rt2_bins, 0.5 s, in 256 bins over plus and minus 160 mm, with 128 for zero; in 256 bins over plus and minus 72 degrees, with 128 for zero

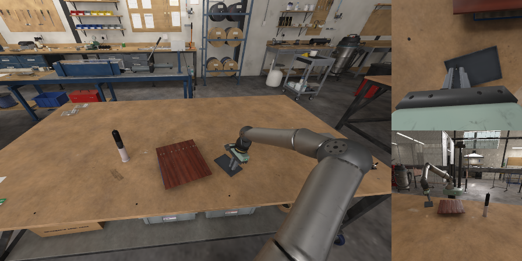R 541 -115 801, -6 20 -98, 95 30 0, 13. Base. Camera 19 142 1456, 80 -7 -60, -9 -100 0

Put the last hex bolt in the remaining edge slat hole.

0 128 127 116 128 128 131 225 128 128 128
